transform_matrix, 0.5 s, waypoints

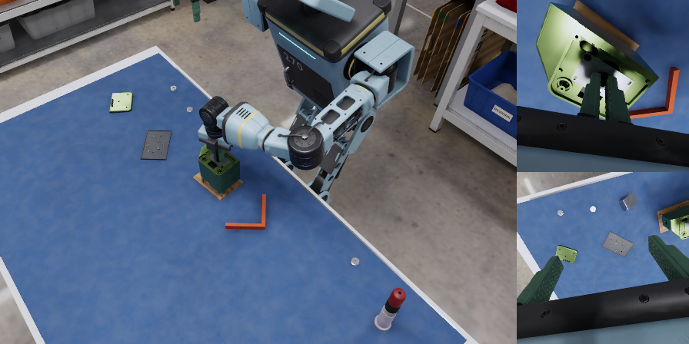R 341 -327 479, 0 0 -100, 0 100 0, 110. L 474 3 144, -1 0 -100, -45 89 1, 8. Base. Camera 1017 871 1329, -40 -48 -78, -78 63 1
right matrix: -1.000 0.000 -0.005 0.341 0.000 1.000 0.000 -0.327 0.005 0.000 -1.000 0.479; gripper: 0.110
left matrix: -0.893 -0.449 -0.006 0.474 -0.449 0.893 0.003 0.003 0.004 0.006 -1.000 0.144; gripper: 0.008
base: 0.000 0.000 0.000

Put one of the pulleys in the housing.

right matrix: -1.000 0.000 -0.004 0.341 0.000 1.000 0.000 -0.327 0.004 0.000 -1.000 0.479
left matrix: -0.893 -0.449 -0.006 0.473 -0.449 0.893 0.003 0.004 0.003 0.005 -1.000 0.143; gripper: 0.024
